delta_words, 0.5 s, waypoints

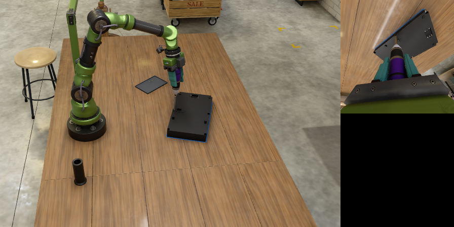R 57 942 1460, 17 98 -13, 60 1 80, 39. Camera 1902, 2 61 79, 100 -3 0

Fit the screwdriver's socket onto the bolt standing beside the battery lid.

R left 4 away 1 tipaway 0 close 10
